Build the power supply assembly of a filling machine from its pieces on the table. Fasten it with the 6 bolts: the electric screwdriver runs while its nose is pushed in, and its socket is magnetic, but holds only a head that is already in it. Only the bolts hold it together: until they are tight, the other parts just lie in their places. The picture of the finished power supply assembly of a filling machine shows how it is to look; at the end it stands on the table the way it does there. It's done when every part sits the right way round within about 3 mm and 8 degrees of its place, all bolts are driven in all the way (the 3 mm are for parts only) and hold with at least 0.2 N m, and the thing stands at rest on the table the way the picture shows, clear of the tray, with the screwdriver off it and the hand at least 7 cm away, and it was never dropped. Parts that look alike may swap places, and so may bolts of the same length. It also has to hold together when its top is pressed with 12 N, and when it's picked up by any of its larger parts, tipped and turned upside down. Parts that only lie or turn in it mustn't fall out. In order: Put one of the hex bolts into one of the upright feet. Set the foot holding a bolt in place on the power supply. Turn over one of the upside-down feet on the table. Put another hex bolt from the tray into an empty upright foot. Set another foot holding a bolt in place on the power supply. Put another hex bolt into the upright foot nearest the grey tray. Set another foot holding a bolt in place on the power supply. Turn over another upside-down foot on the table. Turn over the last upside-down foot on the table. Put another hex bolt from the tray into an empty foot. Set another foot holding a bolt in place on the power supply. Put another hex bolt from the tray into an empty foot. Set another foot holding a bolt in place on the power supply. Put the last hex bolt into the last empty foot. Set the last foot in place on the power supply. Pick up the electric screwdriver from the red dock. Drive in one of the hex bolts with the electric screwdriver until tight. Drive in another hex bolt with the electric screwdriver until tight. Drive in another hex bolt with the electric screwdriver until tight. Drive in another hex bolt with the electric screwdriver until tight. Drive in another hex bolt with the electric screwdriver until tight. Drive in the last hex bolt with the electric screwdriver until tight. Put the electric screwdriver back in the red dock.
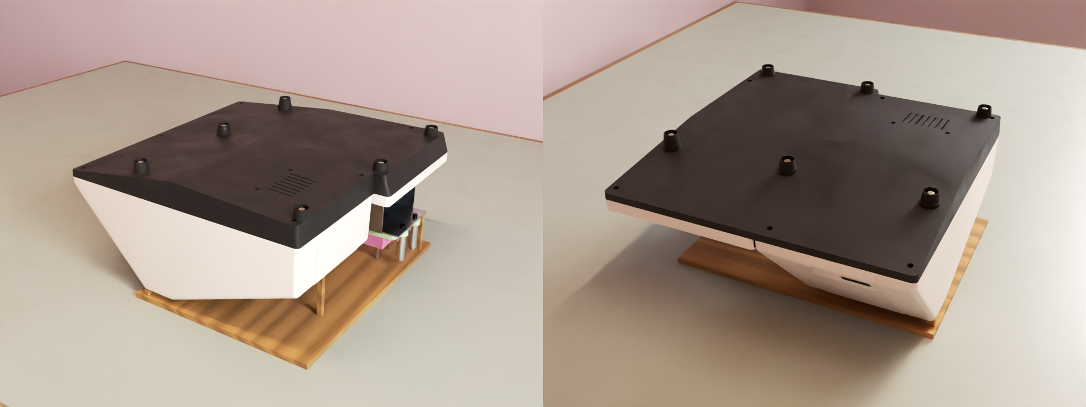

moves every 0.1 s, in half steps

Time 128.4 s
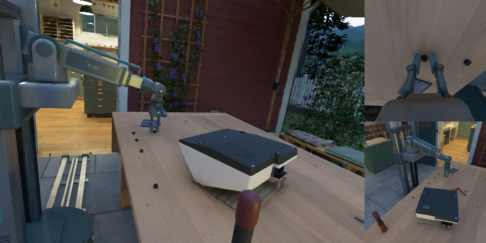C516 R470595539498600502419500442024e451531526

R497498505462500471500
R497498505462500473500
R497498505462500473500
R498498503462500473500
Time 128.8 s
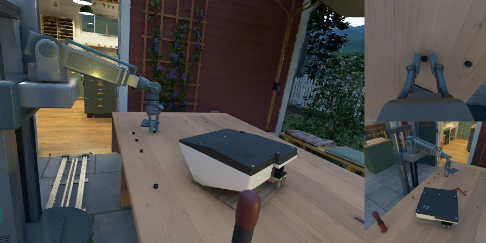C516 R470595540513597481418500442024e444532536

R498498503462500471500
R498498503462500471500
R497500505462500471500
R497500505461500472500
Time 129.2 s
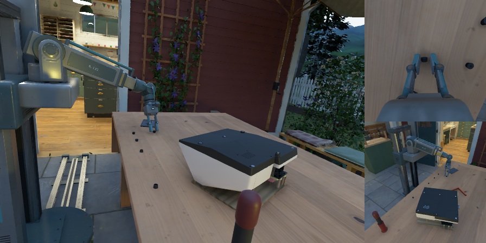C516 R469595540526590464418500442024e437536546

R497500505462500473500
R497500505462500473500
R497502505464500474500
R499502506466500475500
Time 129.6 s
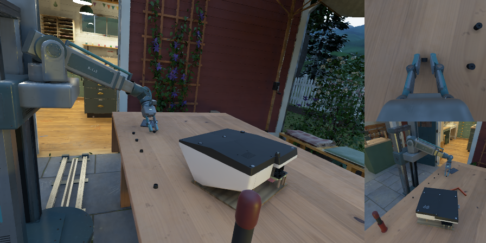C516 R469595541539574445418500442024e431542555

R498502503469500477500
R498502503473500479500
R499502502477500484500
R501502503482500487500
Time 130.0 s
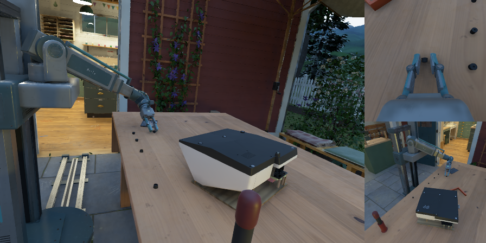C516 R469595541546560435418500442024e428550561

R501502503487500490500
R499502502491500492500
hold
R500500500497500498500
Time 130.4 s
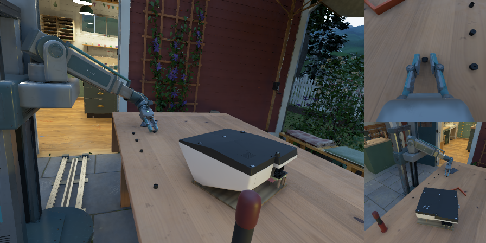C516 R469596541549555432419500442024e427553563

hold
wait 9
R501504503
hold
R502504504
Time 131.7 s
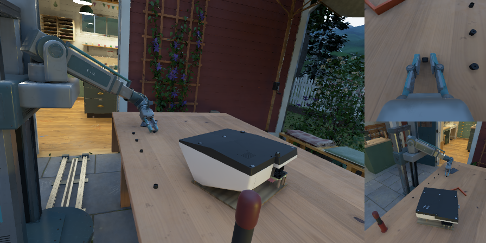C516 R469596542549555432418500442024e427554564

R501504503500500500488
hold
hold
R500500500
